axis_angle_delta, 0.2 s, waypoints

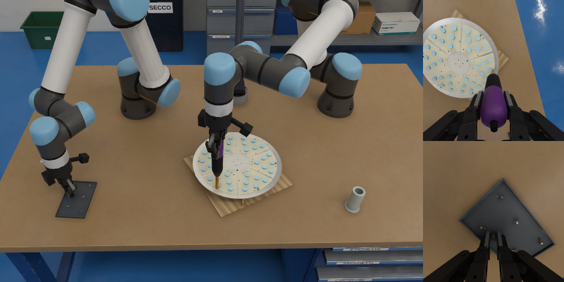R 520 -594 30, 0 -1 -100, 72 69 0, 10. L 537 -102 245, 0 0 -100, 93 -37 0, 35. Camera 1305 -138 1034, -71 2 -70, 2 100 0

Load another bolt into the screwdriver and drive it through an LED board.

left position: 0.0 0.0 0.1; rotation: -0.01 -0.56 0.83 0.9; gripper: 2.5
